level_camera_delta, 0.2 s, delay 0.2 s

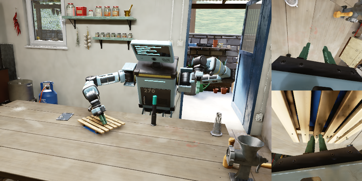R -210 635 1427, 46 85 -25, 36 8 93, 14. L 422 363 1358, -10 91 -41, -22 -42 -88, 44. Base. Camera 691, 1 26 97, 100 -3 0

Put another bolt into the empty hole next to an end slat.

R500496501 B500500500
